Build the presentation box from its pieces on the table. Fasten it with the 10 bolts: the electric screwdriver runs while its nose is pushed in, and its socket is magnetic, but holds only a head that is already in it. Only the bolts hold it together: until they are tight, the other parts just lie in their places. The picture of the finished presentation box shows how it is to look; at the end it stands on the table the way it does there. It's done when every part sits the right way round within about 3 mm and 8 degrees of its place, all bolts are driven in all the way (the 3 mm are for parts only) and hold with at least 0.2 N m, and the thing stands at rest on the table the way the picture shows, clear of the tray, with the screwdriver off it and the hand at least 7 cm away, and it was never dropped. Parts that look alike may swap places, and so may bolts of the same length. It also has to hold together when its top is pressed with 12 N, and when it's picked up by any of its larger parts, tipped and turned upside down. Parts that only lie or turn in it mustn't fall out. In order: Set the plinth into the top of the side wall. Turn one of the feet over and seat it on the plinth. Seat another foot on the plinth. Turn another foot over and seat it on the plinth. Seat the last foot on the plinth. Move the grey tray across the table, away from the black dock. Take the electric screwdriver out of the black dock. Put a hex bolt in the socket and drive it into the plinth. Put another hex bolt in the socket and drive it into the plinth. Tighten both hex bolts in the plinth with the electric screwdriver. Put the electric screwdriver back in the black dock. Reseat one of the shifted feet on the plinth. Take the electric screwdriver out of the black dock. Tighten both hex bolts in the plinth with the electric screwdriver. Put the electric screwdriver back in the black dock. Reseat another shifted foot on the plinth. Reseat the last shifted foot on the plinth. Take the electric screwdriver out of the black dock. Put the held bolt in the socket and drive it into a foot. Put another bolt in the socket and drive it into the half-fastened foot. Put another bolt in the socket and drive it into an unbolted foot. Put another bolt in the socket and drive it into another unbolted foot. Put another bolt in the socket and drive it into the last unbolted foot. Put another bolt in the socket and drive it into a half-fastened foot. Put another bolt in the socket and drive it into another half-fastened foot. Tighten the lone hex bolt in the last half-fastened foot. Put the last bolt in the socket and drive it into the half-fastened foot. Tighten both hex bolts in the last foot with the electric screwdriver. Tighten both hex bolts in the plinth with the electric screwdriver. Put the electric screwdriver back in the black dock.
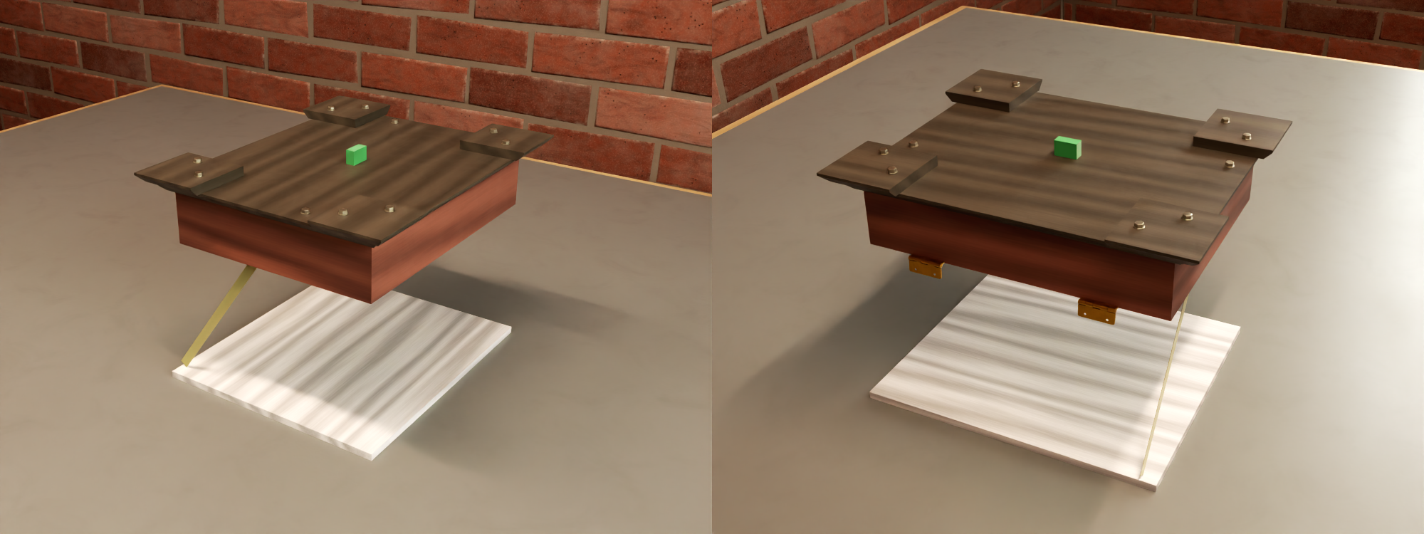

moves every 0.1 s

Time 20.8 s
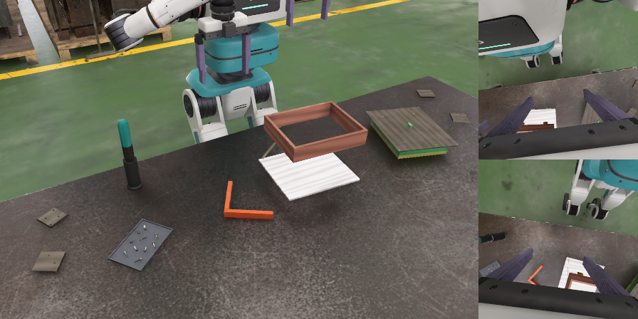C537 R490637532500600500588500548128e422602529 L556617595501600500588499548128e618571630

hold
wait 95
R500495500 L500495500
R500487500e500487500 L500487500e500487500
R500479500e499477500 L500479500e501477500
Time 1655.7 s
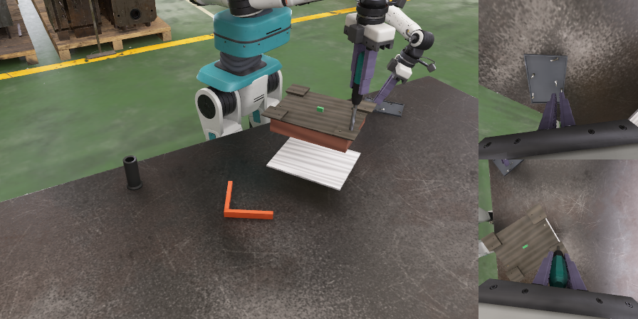C537 R576625488502600501537500407027e504573509 L630694600464593508478500402008e626617663

hold
hold
hold
hold
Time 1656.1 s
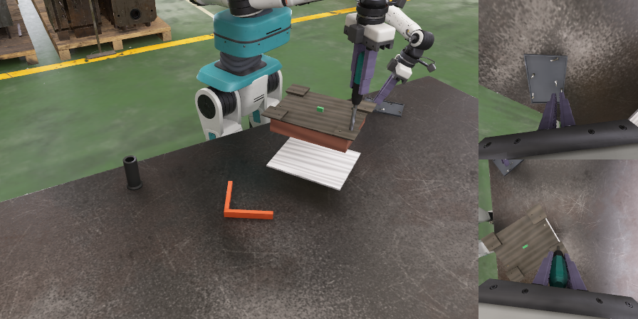C537 R576625488502600501537500407027e504573509 L630694600464593508478500402008e626617663

hold
hold
hold
hold
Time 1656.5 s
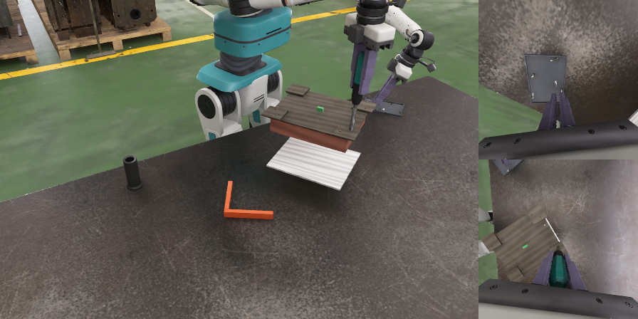C537 R576625488502600501537500407027e504573509 L630694600464593508478500402008e626617663

hold
hold
hold
hold
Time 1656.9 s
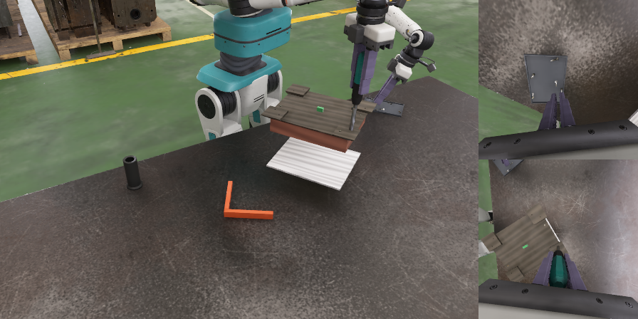C537 R576625488502600501537500407027e504573509 L630694600464593508478500402008e626617663

hold
hold
hold
hold
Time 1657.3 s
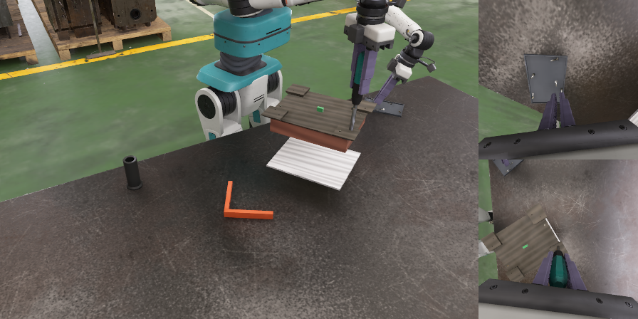C537 R576625488502600501537500407027e504573509 L630694600464593508478500402008e626617663

hold
hold
hold
hold
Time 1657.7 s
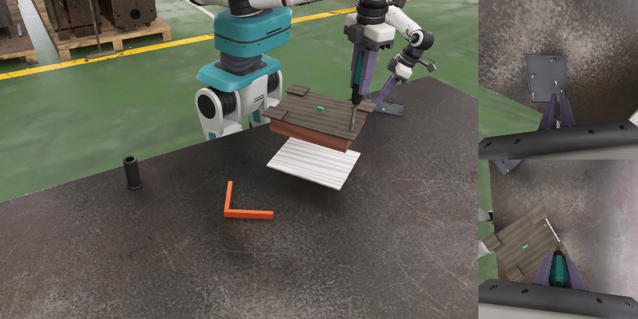C537 R576625488502600501537500407027e504573509 L630694600464593508478500402008e626617663

hold
hold
hold
hold
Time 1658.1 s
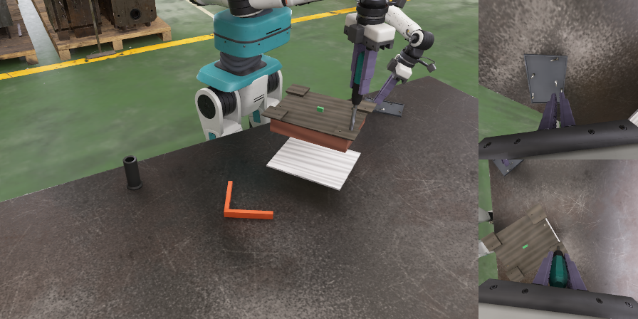C537 R576625488502600501537500407027e504573509 L630694600464593508478500402008e626617663

hold
hold
hold
hold
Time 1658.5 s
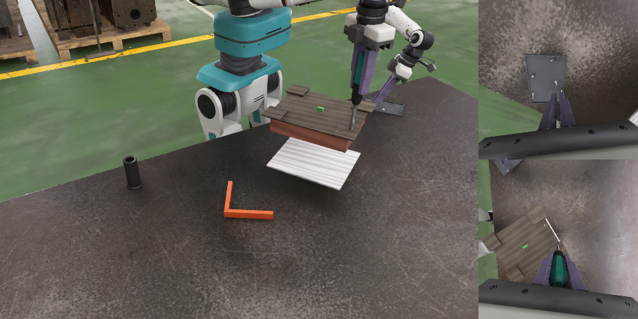C537 R576625488502600501537500407027e504573509 L630694600464593508478500402008e626617663

hold
hold
hold
hold
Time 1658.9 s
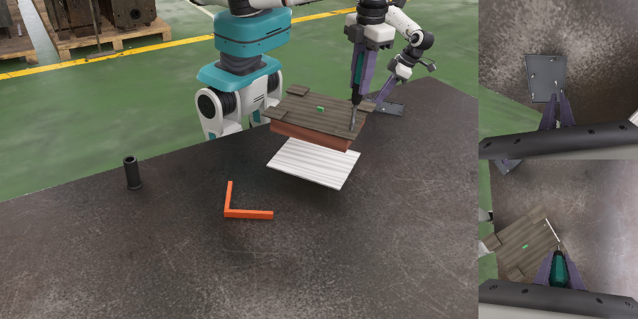C537 R576625488502600501537500407027e504573509 L630694600464593508478500402008e626617663

hold
hold
hold
hold
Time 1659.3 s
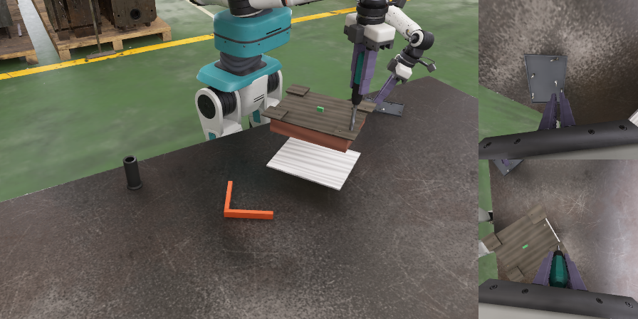C537 R576625488502600501537500407027e504573509 L630694600464593508478500402008e626617663

hold
hold
hold
hold
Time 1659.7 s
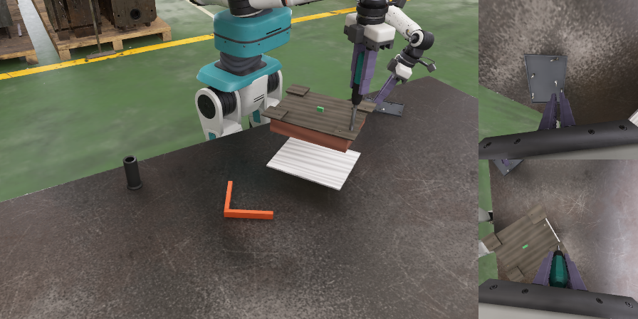C537 R576625488502600501537500407027e504573509 L630694600464593508478500402008e626617663

hold
hold
hold
hold
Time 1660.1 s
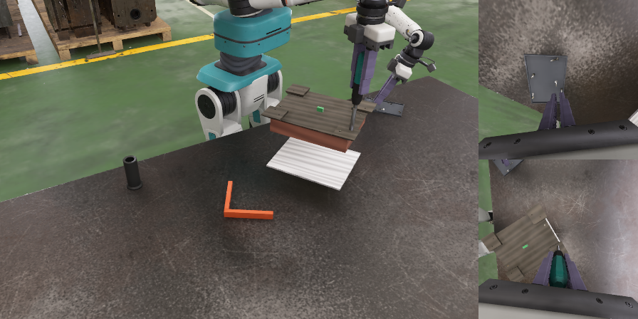C537 R576625488502600501537500407027e504573509 L630694600464593508478500402008e626617663

hold
hold
hold
hold
